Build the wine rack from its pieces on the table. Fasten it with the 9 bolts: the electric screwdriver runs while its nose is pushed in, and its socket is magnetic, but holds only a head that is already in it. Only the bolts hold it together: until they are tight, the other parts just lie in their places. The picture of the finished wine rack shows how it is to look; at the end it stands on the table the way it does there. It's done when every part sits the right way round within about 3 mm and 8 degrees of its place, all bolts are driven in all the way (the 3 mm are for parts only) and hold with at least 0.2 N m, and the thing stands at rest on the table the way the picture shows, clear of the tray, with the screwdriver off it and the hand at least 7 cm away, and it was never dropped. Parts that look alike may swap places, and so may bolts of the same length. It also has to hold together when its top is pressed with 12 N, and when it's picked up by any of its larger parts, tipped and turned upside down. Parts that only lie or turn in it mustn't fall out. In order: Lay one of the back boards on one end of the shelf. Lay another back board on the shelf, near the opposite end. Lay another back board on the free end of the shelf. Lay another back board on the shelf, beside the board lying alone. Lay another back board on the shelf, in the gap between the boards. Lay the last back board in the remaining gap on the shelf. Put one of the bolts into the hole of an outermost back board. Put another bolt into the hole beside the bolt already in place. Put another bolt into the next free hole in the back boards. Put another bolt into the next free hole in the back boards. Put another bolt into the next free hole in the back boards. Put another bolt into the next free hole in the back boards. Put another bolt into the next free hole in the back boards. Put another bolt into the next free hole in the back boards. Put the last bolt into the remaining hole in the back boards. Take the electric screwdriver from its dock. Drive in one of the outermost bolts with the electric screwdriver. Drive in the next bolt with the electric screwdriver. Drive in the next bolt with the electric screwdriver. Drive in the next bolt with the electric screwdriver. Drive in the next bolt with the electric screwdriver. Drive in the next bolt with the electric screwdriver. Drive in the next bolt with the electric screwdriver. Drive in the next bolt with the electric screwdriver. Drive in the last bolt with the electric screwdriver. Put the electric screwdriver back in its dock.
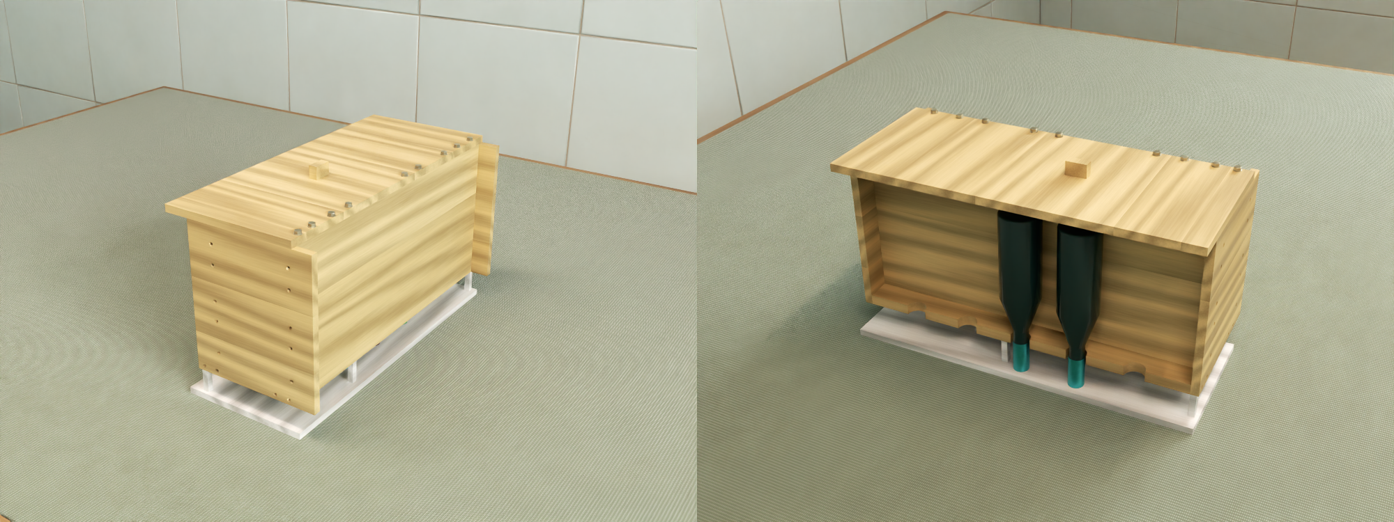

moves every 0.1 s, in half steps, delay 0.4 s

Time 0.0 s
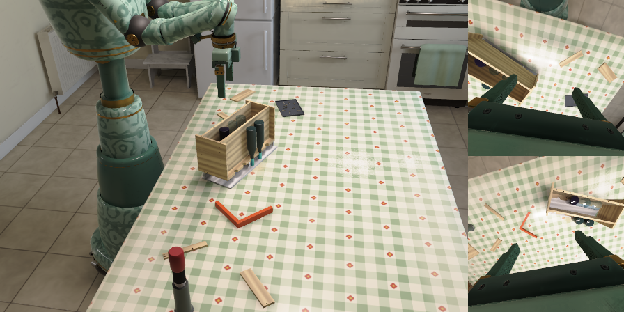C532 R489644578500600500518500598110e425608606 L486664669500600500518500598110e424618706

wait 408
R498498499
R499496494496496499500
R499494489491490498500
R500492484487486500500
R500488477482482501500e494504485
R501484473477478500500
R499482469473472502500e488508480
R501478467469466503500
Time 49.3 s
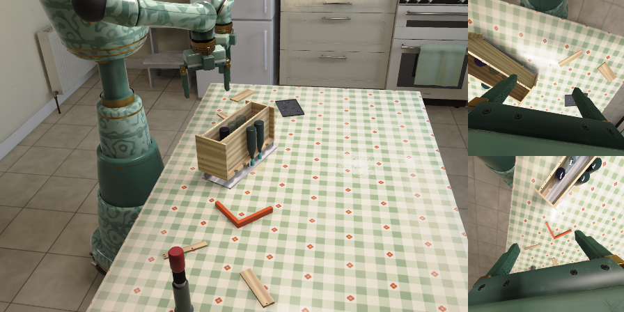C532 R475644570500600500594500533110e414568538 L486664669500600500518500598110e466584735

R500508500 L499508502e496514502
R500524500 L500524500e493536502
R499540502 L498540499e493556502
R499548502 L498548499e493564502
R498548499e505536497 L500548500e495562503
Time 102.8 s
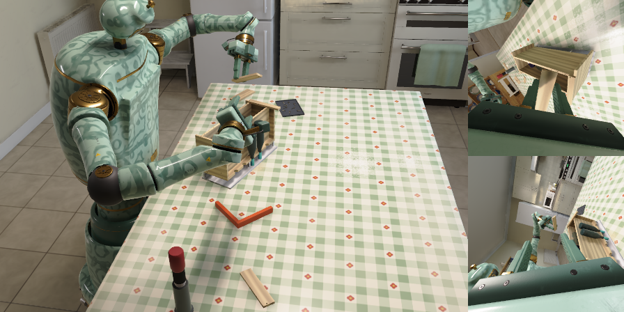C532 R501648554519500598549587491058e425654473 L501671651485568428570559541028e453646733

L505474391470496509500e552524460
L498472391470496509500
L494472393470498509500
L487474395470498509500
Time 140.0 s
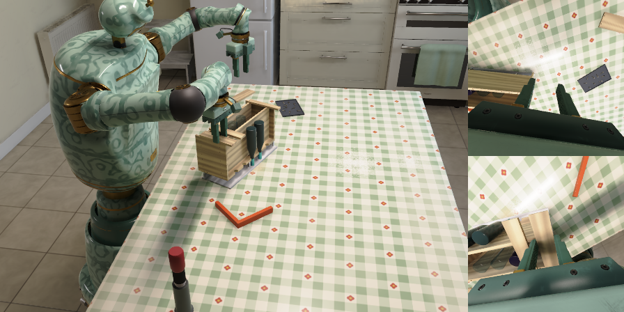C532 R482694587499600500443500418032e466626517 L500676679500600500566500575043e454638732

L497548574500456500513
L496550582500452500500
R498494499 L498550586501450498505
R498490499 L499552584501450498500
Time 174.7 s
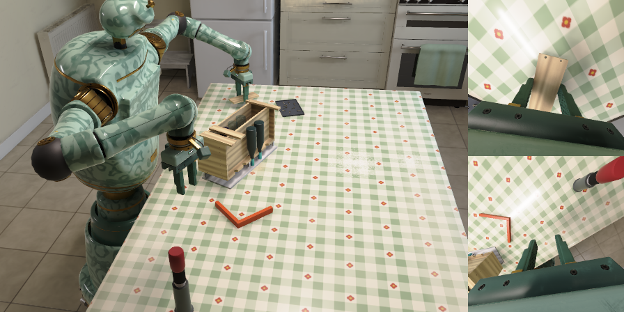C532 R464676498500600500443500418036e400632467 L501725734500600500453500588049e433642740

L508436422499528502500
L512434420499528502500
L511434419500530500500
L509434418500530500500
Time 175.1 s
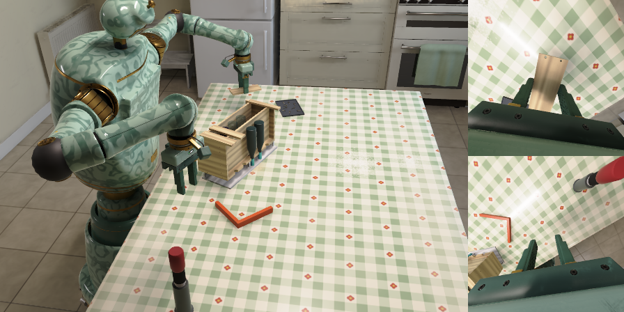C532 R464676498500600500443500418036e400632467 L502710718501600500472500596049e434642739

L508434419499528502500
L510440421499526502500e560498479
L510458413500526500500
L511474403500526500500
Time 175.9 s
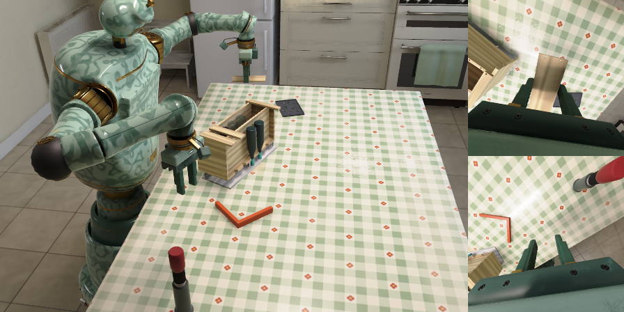C532 R464676498500600500443500418036e399631467 L506685683500600500513500599049e457643731

L513500398498528499500
L513504400498528499500
L511512412500528500500
L508522429499524502500
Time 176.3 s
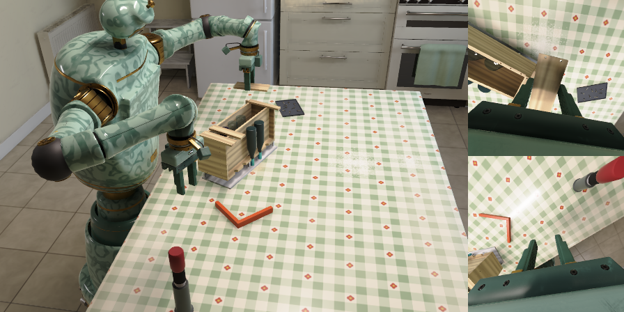C532 R464677498500600500443500418036e400632467 L509684660500600500534500594049e473643719

L503532461497514500500
L499534489
L499522502
hold
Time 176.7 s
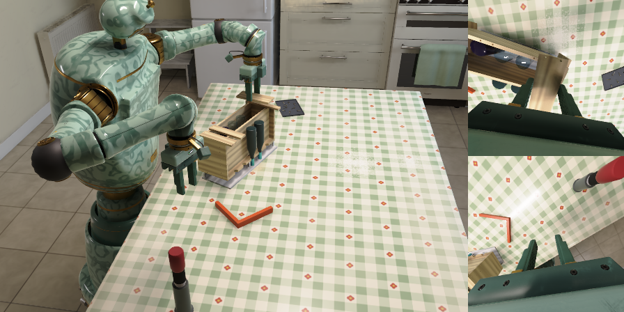C532 R464677498500600500443500418036e400632467 L511686640500600501553500585049e485645704

L500500500
hold
hold
hold
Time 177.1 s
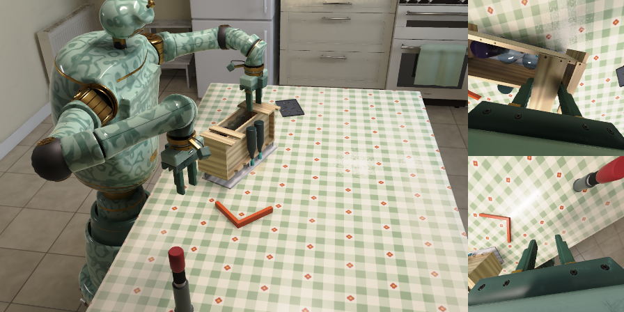C532 R464676498500600500443500418036e400632467 L511691637499600499556501583049e485648704

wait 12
L499500502
L499506502
L499510502503500500500
L499510502
L500506500
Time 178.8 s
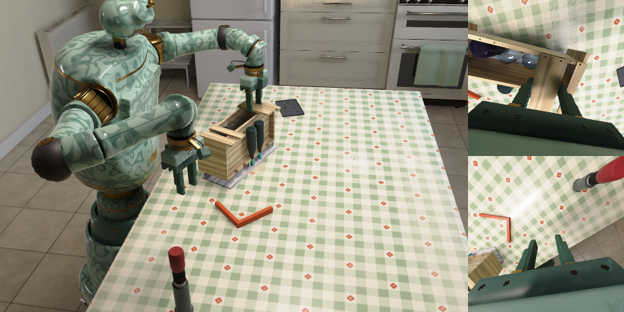C532 R464677498500600500443500418036e400632467 L511691637500600499556501583049e485648704

L499506502
L499504502
hold
hold
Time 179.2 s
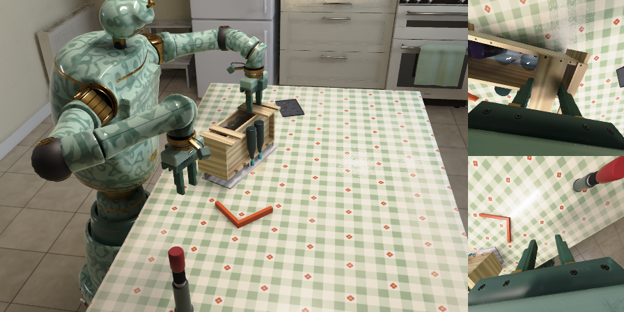C532 R464677498500600501443500418036e400632467 L511693637500600501556500583049e485649704

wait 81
L500502500500500500504
hold
hold
hold
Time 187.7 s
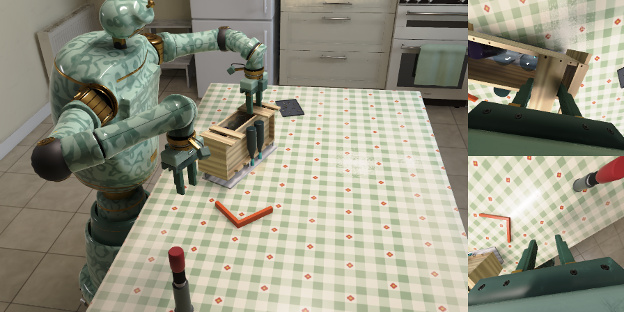C532 R464677498500600500443500418036e400632467 L511694637500600500556500583049e485649704

hold
L499498502
L499496502
L499492502
L498490499
L498488499
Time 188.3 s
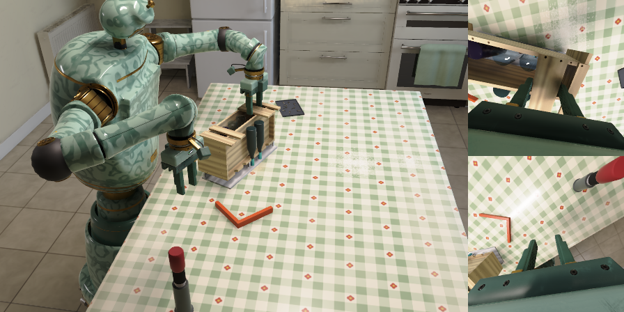C532 R464676498500600500443500418036e400632467 L511694637499600500556500583053e485650704

L498484499
L500478500
L500474500
L499470502
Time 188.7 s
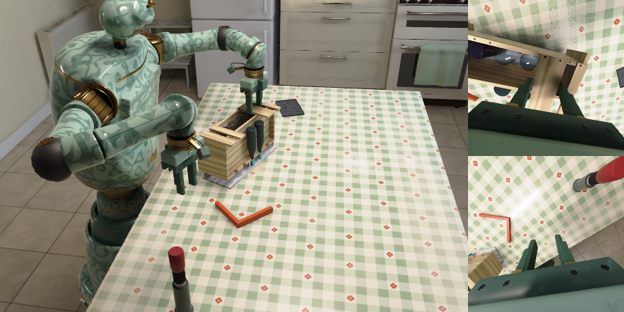C532 R464676498500600500443500418036e400632467 L511693637500600500556500583053e485648704

L499464502e501486498
L499464502
L498470499
L498480499
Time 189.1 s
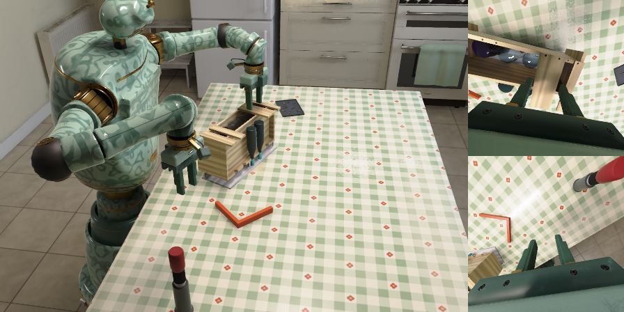C532 R464677498500600500443500418036e400632467 L511688637500600500556500583053e485645703

L500492500
hold
hold
hold
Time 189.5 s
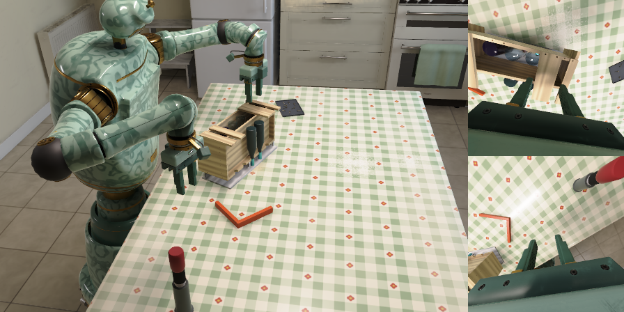C532 R464677498500600500443500418036e400632467 L511681637500600500556500583053e486641703

B501497500
B502488500
B504476500
B506464500
B508454500
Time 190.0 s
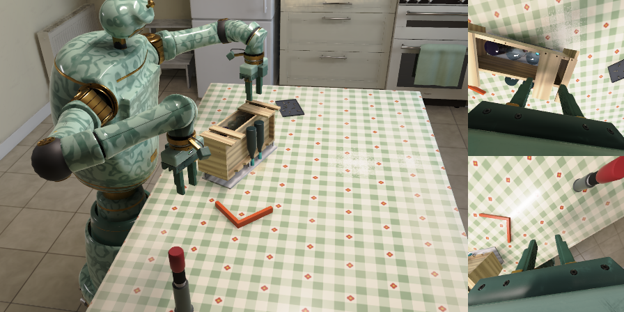C532 R464676498500600500443500418036e400632466 L511681637500600500556500583053e486641702

B509447501
B510443501
B511442501
B510444500
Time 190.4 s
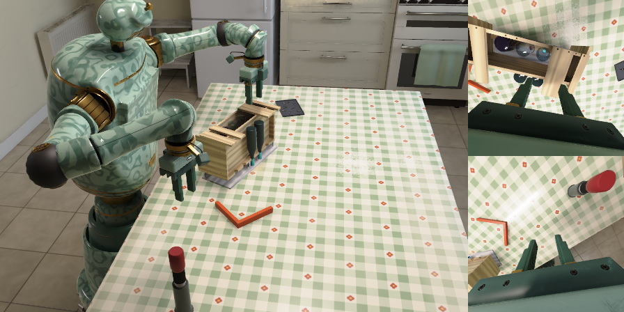C532 R464676486500600500443500418036e399632451 L511681625500600500556500583053e485641688

B509448500
B508456500
B506467500
B503479500
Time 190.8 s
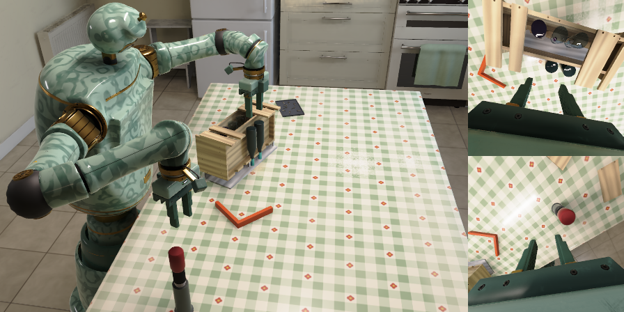C532 R464677461500600501444500417036e399632427 L510681600500600500556500583053e485641663

hold
hold
hold
hold
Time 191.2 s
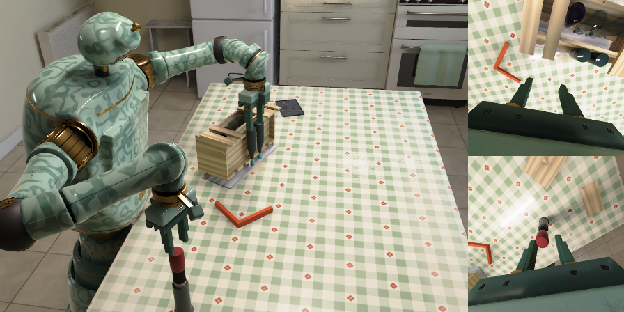C532 R463677443500600501444500417036e399632412 L510681582499600501556500583053e484641648

hold
hold
hold
hold
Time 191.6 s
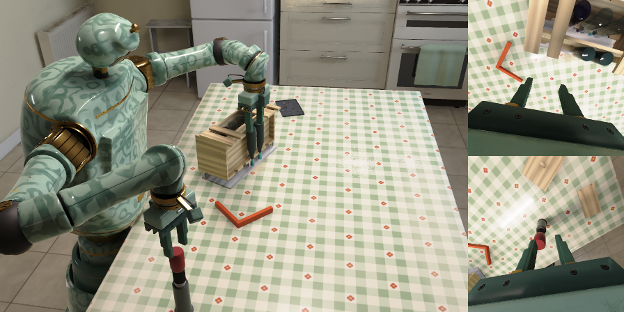C532 R463676443500600500444500417036e399632411 L510681582499600500556500583053e484641648

hold
hold
hold
hold
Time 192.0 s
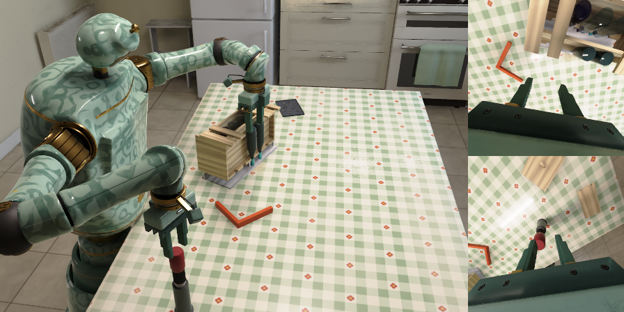C532 R463677443500600500444500417036e399632411 L510681582500600500556500583053e484641648

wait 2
R494502488500498500516
R488506467500496500500
R482510442500496500532
R476516422500492500500
R473528415500490500519
R474546418500490500500
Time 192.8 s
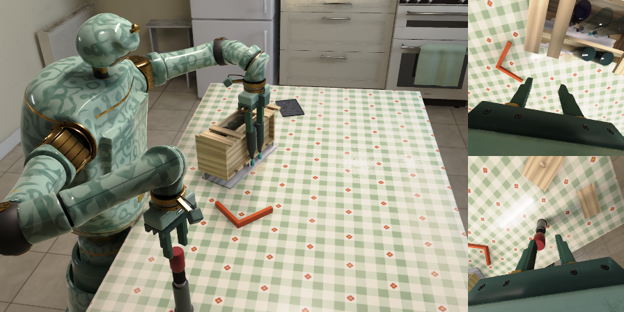C532 R463677441500600500445500417052e396633411 L510681582499600500556500583053e484641648

R476562424497490500500
R478574434497490500500
R481582441498490499500
R482584445498490499500
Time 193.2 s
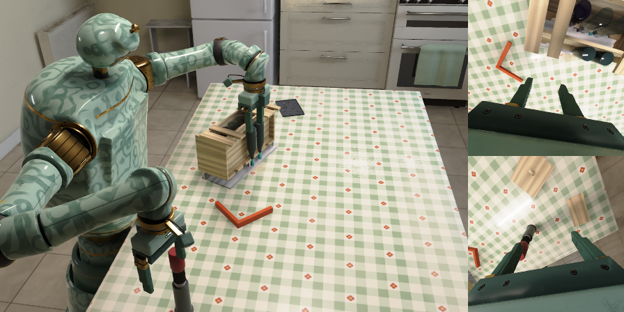C532 R457682424500600501450501414100e386642411 L510681582500600500556500583053e484641648

R481586447498490499500
R483586448498490499500
R483580451498492499500
R484574456498492499500
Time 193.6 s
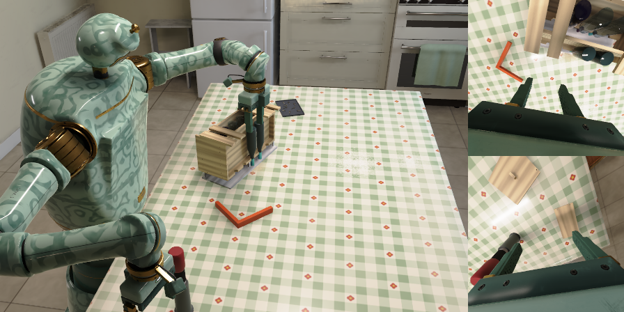C532 R453698410500600501456501410100e380647412 L510681582500600500556500583053e484641648

R487560464500492500500
R491544473
R495528483498498499500
R498512493
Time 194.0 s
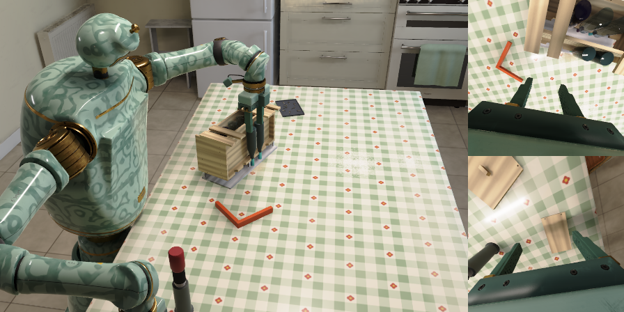C532 R449716400500600501462501407100e379648412 L510681582500600500556500583053e484641648

hold
hold
hold
hold
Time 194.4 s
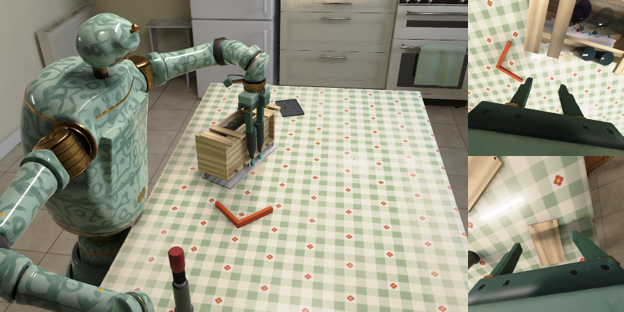C532 R447725394500600501465501406100e381648411 L510681582500600500556500583053e484641648

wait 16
R498508503500500500491
R496524505
R495536506500498500493
R498536506
R496532505500500500500
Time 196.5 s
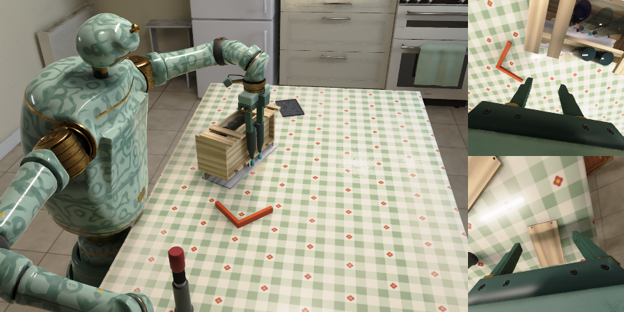C532 R448725394500600500465500406099e381648411 L510681582500600500556500583053e484641648

R499526502
R499518502
R499508502
hold
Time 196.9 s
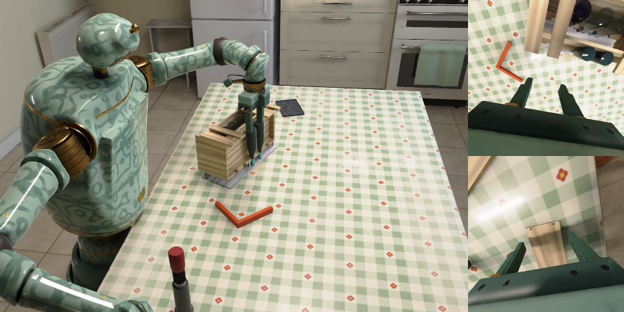C532 R447733396500600500466500406084e383647411 L510681582500600500556500583053e484641648

hold
R500498500500500500483
hold
hold
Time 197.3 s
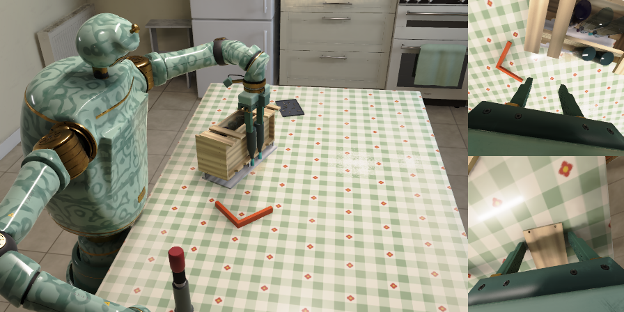C532 R447736396500600500466500406084e385647411 L510681582500600500556500583053e484641648

hold
hold
R498498499500500500497
hold
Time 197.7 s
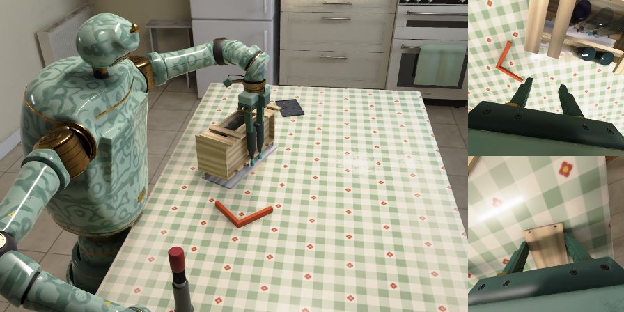C532 R447736396500600500466500406069e385647411 L510681582500600500556500583053e484641648

hold
R499500502
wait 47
R500486500 L498498496496498502505
R500462500 L495494491488492506500
R500434500501498498500 L491490483477486510510
R500410503504492498500 L487484474466480514500
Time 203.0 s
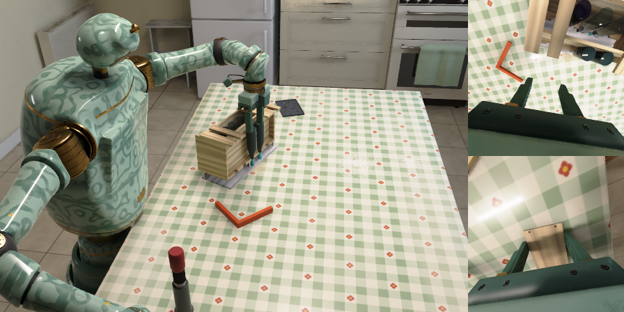C532 R447736396500600500466500406069e385647411 L510681582500600500556500583053e484641648

R502400507510482497500 L486478466455474518514
R503398515518468497500 L484476462450468521500
R506402528523456493500 L484474459446468523514
R512408540526450487500 L485470458443468523500
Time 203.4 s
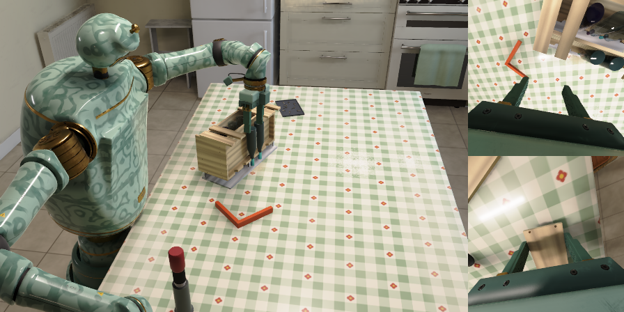C532 R447723396501600502468502405069e379648412 L508679578493598484547517587068e483644650

R516410551528448484500 L485468458445468528505
R516408557529446482500 L487468459447472532500
R518406561526448480500 L486468460446478536500
R518406563526452477500 L484466462448484540500
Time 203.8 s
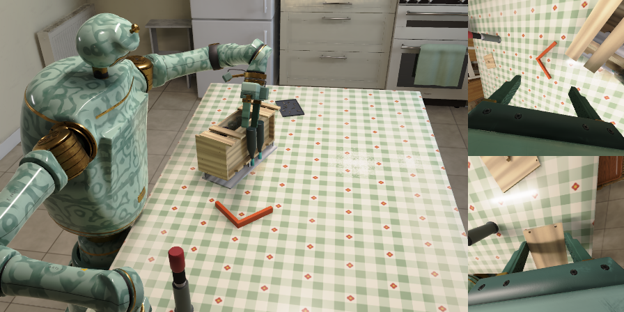C532 R448702401505598517498517402069e376647412 L505673569486583445520556580096e477651658

R518406563526452474500 L485464465448486543500
R518408563525452472500 L486464466447486544500
R520416567527454470500 L488468467449486541500e475568496
R519428572525456469500 L490472471452488538500e474588482
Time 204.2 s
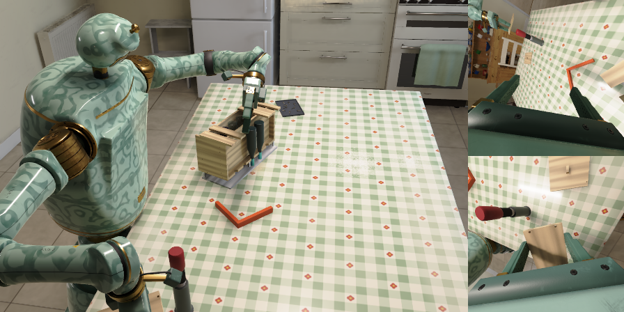C532 R452682414509592538537532413069e378645412 L502666561479551416489584554101e471659662

R525448581523458467500 L490478464463490530500e482588468
R529470595522462466500 L486484448480494515500e502566456
R531484602522466463500 L485490442491498505500
R530490601524468458500 L487494452
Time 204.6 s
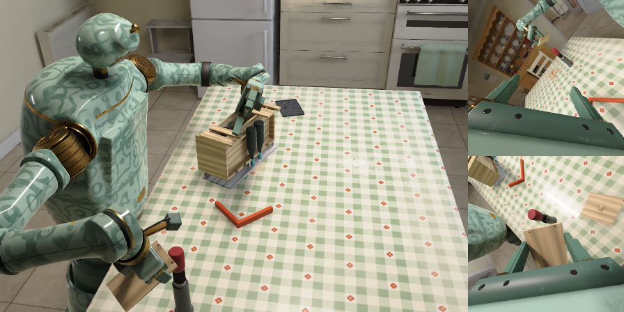C532 R456664428512581557571533438069e382642411 L500659554479510403458589519101e466673661

R530492601523470452500 L491498470500500500500
R530490603523472452500 L494500488
R532488605523472452500
R532490605522472451500
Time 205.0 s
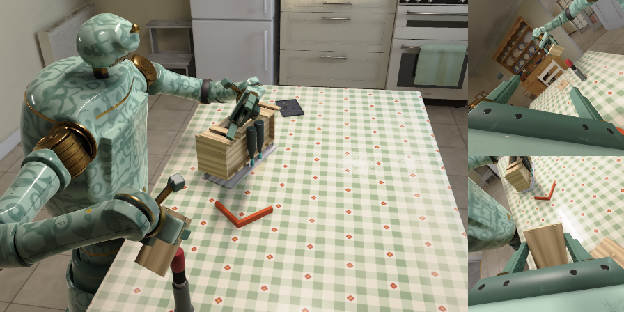C532 R463660449515568572592517464069e385642411 L497657543481500402451586509101e468682653

R532492605522474451500
R532492605522476451500e548488500 L500498500
R533490603520480449500
R533490603520486447500
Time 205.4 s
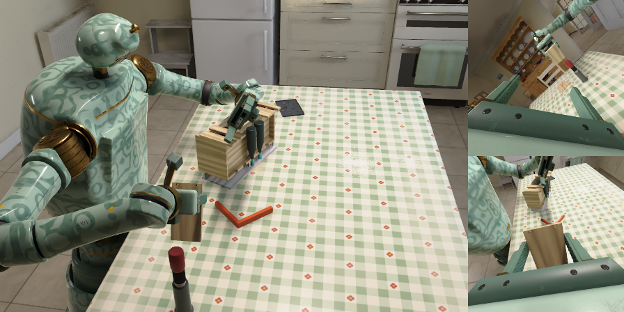C532 R470658471519550585598486486069e390641410 L496657541481500402451587509101e469682652

R533492606521490445500e563504507
R533490606519492444500
R530490601519492444500
R526492595521492442500
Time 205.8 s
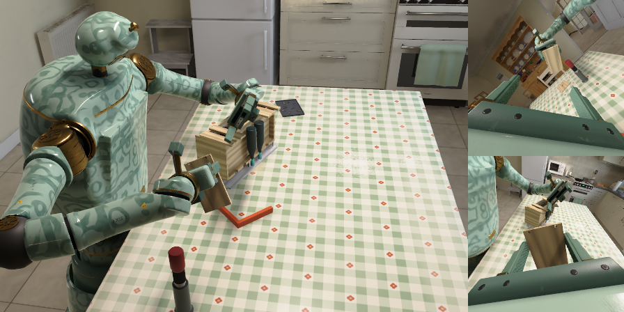C532 R478656493520530593587451497069e402640411 L496657541481500402451587509101e468681651

R524494588517494453500
R521496583511496473500e573558533
R517498572
R512500556502502497500e544526528
